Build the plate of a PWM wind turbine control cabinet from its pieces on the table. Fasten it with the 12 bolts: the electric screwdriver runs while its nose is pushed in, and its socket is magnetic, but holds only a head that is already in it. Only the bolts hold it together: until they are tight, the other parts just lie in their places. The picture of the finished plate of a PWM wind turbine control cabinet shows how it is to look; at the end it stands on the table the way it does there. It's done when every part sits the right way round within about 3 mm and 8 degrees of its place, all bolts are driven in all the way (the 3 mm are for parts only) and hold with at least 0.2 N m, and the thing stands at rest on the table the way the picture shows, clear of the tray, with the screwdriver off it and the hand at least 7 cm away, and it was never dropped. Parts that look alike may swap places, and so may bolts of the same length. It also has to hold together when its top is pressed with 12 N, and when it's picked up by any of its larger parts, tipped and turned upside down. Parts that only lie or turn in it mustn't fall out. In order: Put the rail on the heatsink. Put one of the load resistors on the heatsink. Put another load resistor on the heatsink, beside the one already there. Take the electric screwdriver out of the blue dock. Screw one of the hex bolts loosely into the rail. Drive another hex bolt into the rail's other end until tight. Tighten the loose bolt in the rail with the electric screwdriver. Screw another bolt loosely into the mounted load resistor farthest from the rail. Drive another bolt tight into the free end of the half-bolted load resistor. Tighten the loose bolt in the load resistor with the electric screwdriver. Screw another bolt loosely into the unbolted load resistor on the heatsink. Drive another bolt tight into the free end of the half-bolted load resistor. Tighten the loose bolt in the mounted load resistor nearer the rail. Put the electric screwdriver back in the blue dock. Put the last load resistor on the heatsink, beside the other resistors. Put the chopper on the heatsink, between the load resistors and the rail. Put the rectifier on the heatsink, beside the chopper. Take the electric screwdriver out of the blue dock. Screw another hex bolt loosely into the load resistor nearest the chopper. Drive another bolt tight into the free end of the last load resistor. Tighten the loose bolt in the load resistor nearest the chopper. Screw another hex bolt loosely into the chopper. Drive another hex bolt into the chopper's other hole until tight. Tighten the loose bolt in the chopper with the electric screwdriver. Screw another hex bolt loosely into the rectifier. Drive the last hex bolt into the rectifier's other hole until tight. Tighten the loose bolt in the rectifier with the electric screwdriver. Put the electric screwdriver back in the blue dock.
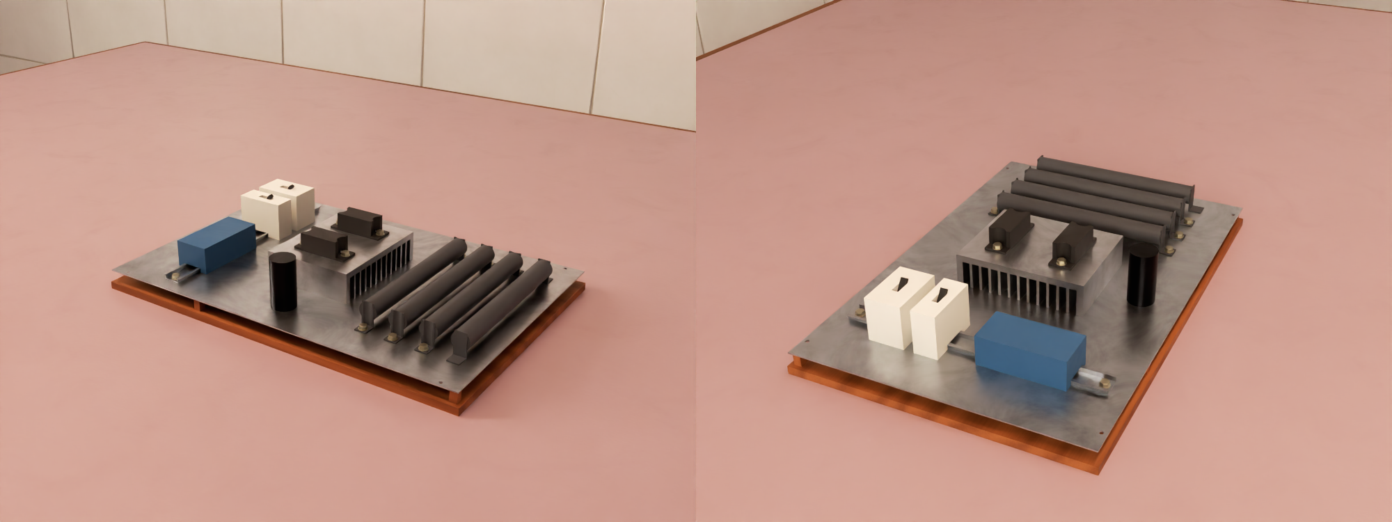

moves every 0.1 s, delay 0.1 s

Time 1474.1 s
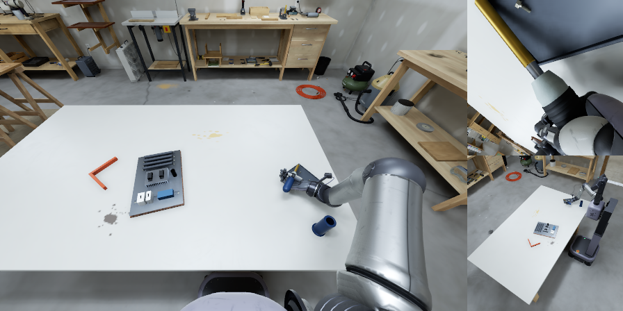C550 R558647351437461567456589511000t514555598i518560604m504532601r490545601e580573293 E500550

R497498497496497494500
R496500497493495490500
R496501499490493486500
R496502499488492483500r500501500
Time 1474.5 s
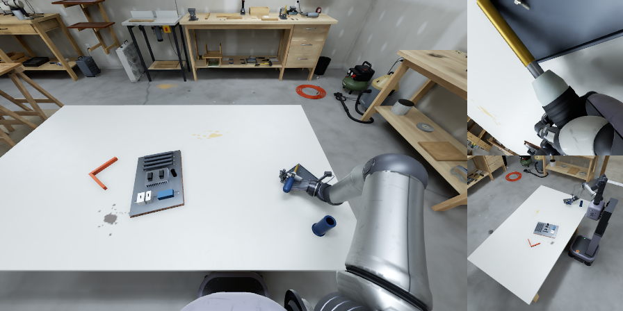C550 R557648350433468567462592506000t514555598i518560604m504531601r490544601e579571294 E500550

R496503499488492481500
R496504499487492481500
R496504499487492481500m500498499r500498500
R497504499487492481500
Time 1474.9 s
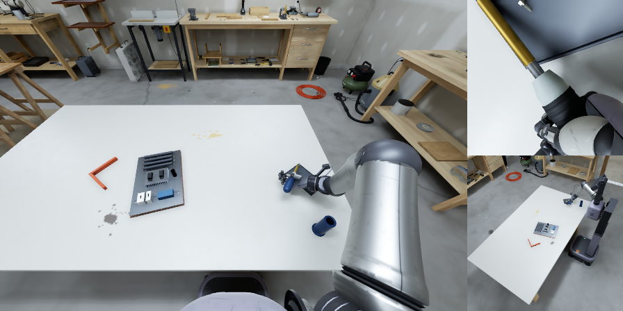C550 R555650350423491563480598490000t514555598i518560604m504532601r490545601e572564296 E500550

R497505498488492481500
R497505498488492481500m500497498r500503501
R497505498488492481500r500504501
R498505498488492481500
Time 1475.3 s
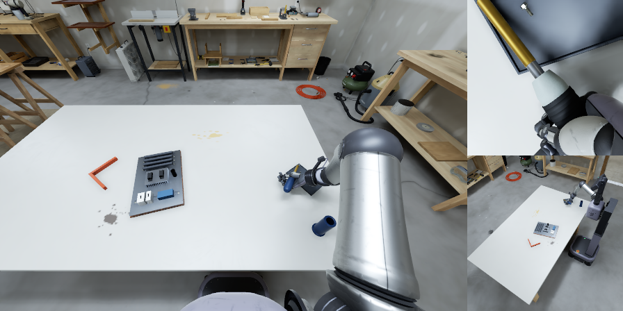C550 R555653350418515555502597476000t514555598i518560604m504532601r490545601e563559299 E500550

R499504498488492481500m500498499r500498499
R499503497489493483500
R500502497491494487500
R499502498494496491500r500499500
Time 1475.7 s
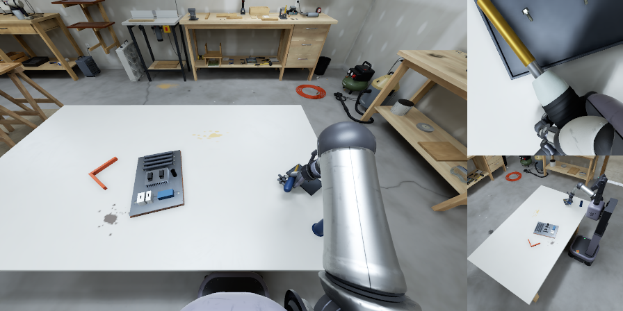C550 R554655349419537545523591465000t514555598i518560604m504532601r490544601e552558302 E500550

R499502500r500501500
R501502502
R502501503
R502499502r500499500
